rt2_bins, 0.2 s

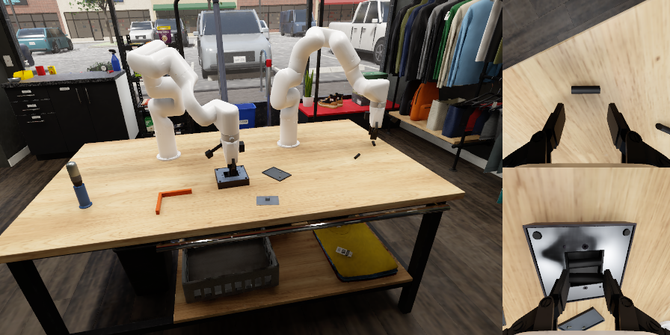R 399 -25 65, -16 -1 -99, -99 -4 16, 48. L 181 764 65, -1 0 -100, 92 -38 0, 60. Camera 1522 -112 629, -88 14 -45, 17 98 -4

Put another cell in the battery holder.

0 129 128 126 128 127 128 128 128 128 128 128 128 128 83
